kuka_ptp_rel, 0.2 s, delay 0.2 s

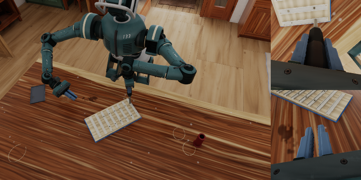R joints 41 67 -59 100 -42 49 -99, 444 -185 83, 16 90 -40, 97 -6 24, 10. L joints 95 46 -84 129 -82 95 24, 331 141 167, 1 0 -100, -87 -50 -1, 28. Torso joints 311. Base. Camera 978 407 1072, -57 -20 -80, -32 95 -1

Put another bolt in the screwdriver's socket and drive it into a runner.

R: PTP_REL {A1 4.79, A2 0.46, A3 -0.07, A4 -3.02, A5 -9.79, A6 8.63, A7 -6.09}
R: GRIP(9.9)
L: PTP_REL {A1 0.02, A2 0.03, A3 0.02, A4 0.07, A5 0.01, A6 0.00, A7 0.04}
L: GRIP(0.0)
